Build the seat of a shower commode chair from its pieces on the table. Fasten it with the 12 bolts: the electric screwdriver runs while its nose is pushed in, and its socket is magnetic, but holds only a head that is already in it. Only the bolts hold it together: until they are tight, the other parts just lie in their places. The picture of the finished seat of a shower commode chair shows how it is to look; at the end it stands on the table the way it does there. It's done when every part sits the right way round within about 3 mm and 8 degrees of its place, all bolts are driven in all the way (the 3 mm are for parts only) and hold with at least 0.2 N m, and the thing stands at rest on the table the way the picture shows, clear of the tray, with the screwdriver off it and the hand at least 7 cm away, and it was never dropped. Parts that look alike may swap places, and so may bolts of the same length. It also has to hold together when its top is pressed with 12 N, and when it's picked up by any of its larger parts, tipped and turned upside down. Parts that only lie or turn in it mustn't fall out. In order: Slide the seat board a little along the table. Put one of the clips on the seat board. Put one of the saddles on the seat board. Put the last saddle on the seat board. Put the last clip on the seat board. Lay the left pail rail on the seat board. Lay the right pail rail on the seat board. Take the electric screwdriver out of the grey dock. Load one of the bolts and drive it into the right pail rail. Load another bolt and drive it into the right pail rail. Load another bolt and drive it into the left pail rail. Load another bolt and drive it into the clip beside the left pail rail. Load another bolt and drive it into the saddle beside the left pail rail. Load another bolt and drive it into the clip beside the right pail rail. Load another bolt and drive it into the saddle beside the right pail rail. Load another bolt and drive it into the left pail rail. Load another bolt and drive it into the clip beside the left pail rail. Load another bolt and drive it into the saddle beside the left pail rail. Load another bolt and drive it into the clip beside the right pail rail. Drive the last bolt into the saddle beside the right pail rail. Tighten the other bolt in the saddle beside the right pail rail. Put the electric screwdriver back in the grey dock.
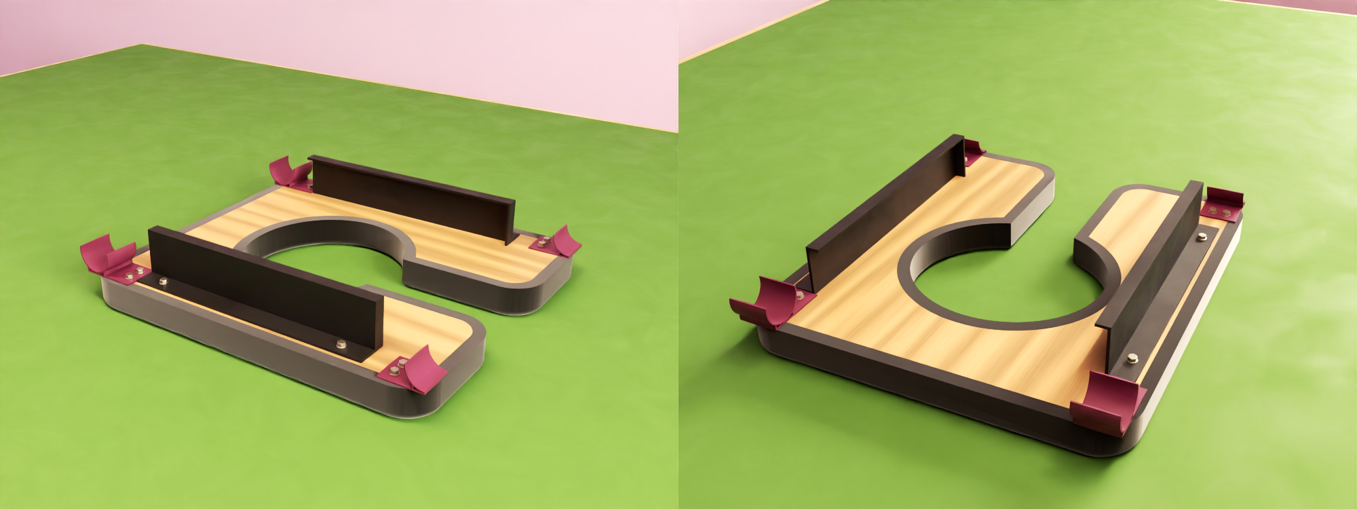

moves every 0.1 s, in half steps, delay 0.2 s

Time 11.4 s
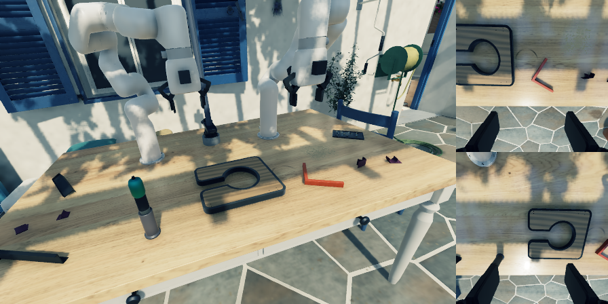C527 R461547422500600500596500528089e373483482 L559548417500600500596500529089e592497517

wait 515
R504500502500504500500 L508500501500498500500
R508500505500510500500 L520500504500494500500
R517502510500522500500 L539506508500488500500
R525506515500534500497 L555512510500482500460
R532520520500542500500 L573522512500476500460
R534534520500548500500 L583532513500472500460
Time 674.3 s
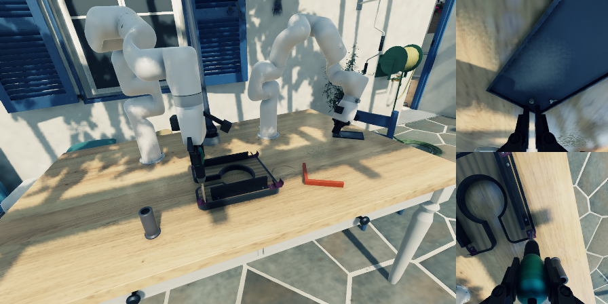C527 R470573383500600500494500400036e402485461 L638617511467594491527500404008e576493500

R500502500 L498504500
R500502500
R500502500
R500502500 L500502502
hold
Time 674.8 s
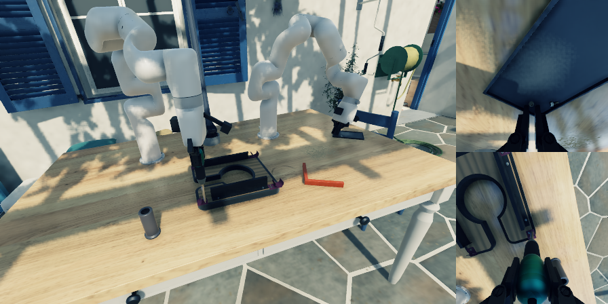C527 R470574383500600500494500400036e402485461 L638618511468594491527500404008e576493500

R500500500 L500502500
R500500500
R500502500
L500502500500500500497
hold
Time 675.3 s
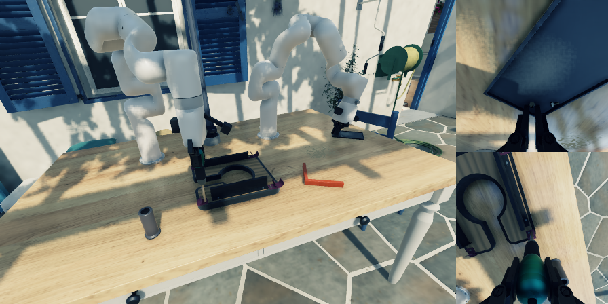C527 R470574383500600500494500400036e402485461 L638618511468594491528500404008e576493500

hold
hold
hold
hold
hold
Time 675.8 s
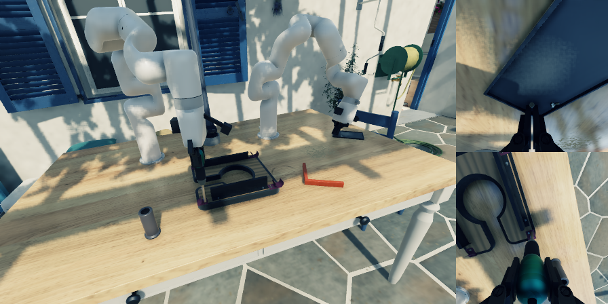C527 R470574383500600500494500400036e402485461 L638618511468594491528500404002e576493500

L498500498500500500506
hold
L500502500
L500502502500500500497
L500496502
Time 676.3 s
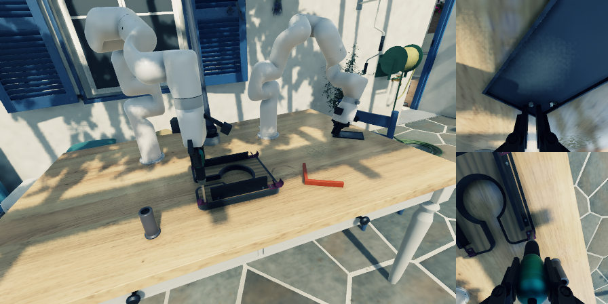C527 R470574383500600500494500400036e402485461 L638618510468594490527500404012e576493500

L500496502500500500496e501504490
L500504500
L500506498500500500503
hold
hold
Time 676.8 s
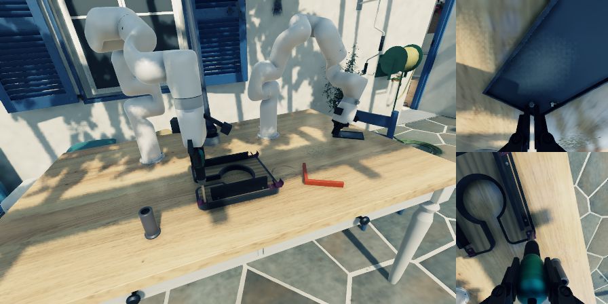C527 R470574383500600500494500400036e402485461 L638618511468594490528500404007e576493499

hold
hold
hold
hold
hold
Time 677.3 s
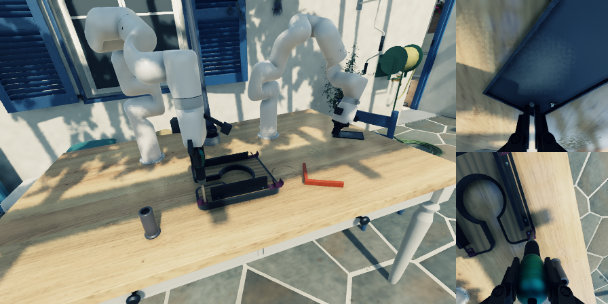C527 R470574383500600500494500400036e402485461 L638618511468594490528500404007e576493499

hold
hold
hold
hold
hold
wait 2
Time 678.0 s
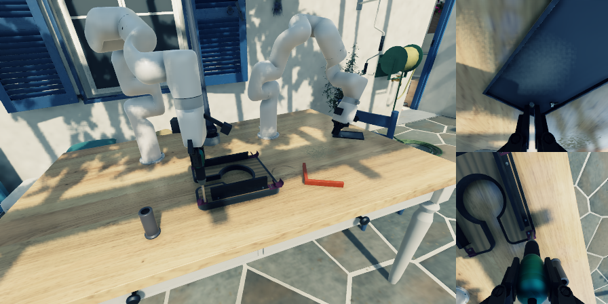C527 R470574383500600500494500400036e402485461 L638618511468594490528500404007e576493499

hold
hold
hold
hold
hold
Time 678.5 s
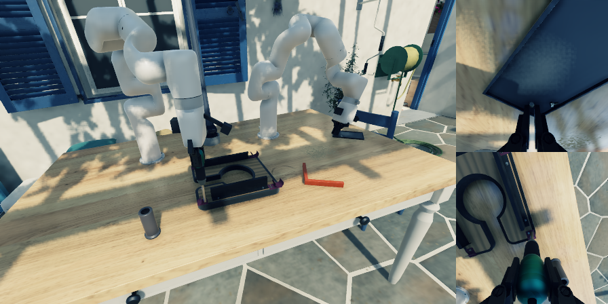C527 R470574383500600500494500400036e402485461 L638618511468594490528500404007e576493499

hold
hold
hold
hold
hold
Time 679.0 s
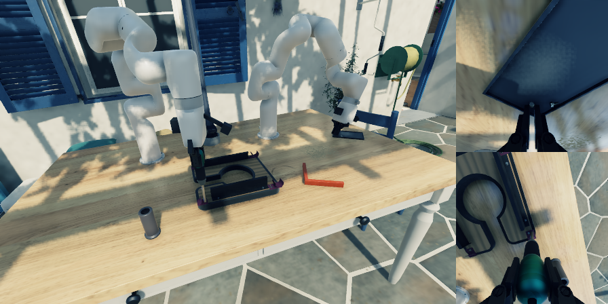C527 R470574383500600500494500400036e402485461 L638618511468594490528500404007e576493499

hold
R500502500
R500506502
R498508502
R498510502
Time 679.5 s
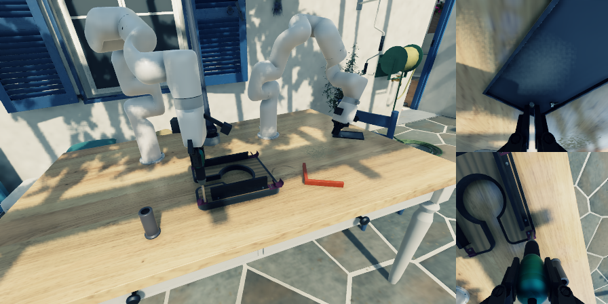C527 R470574383500600500494500400036e402485461 L638618511468594490528500404007e576493499

R498512502 L500502502500500500495
hold
R498512502
hold
R498512502
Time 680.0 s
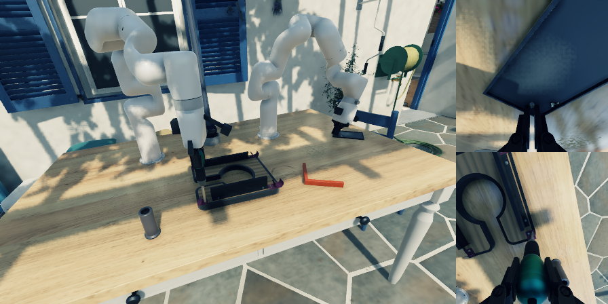C527 R470575383500600499494499400036e402485461 L638618511468594490528500404002e576493499

R498512502
hold
R498512502
hold
R498512502
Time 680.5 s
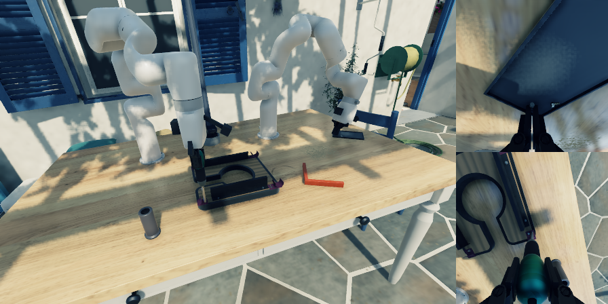C527 R470575383500600500494500400036e402485461 L638618511468594490528500404002e576493499

L500498498
R498512502 L498490498
L499478494500504500500
R498514502 L498462486498508500500
L495446473496516500500
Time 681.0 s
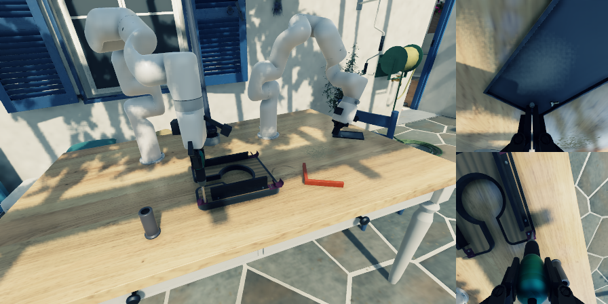C527 R470576383500600500494500400036e402485461 L637616511468594490527500404002e575492500

L490432463492524499500
L483426452490530499500
L477436439490534499500
L470450428488540499500
L459470419486544500500
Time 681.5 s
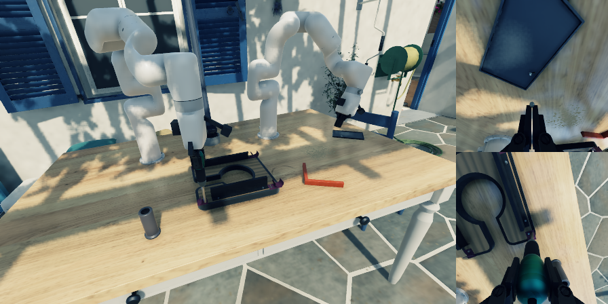C527 R470576383500600500494500400036e402485461 L635600501468594491508493401002e564484516

R498512504 L455482417484544498500
L447494412484548498500
L449498414484546496500
R498512502 L441502411484548498500
L441500417482546498500
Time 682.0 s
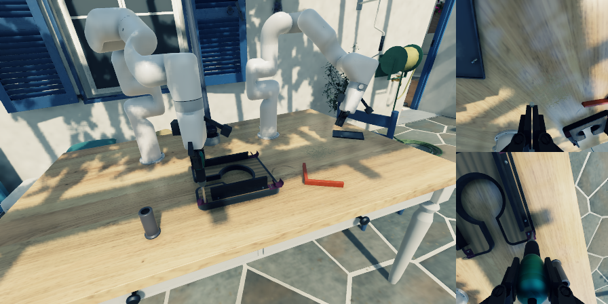C527 R470576383500600499494499400036e402485461 L623594479466594492466480408002e560483522

L434500422482546498500
L429498430484544498500
L420498437484544498500
L414500442484544498500
L414500444484542498500
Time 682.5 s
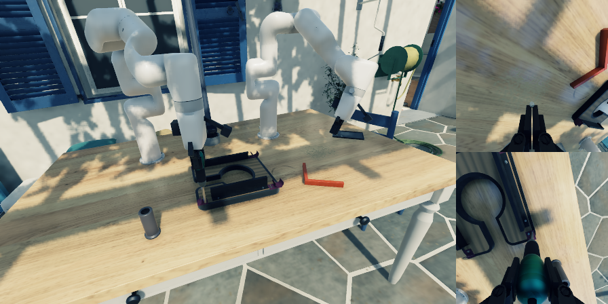C527 R470576383500600500494500400036e402485461 L605594458464593494431469435002e558482523

L409500446484542498500
L411500448484542498500
L409502452482544500500
L409502454482548500500
L402500459480552500500
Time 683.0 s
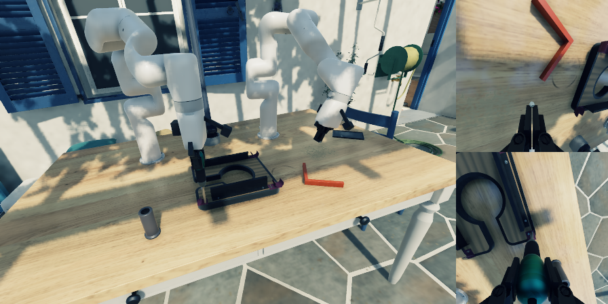C527 R470576383500600499494499400036e402485461 L579594442464593495410463477002e556482524

L401500467480554498500
L399500471478556500500
L401502471478556500500
L405500469478556500500
L404500461476558499500
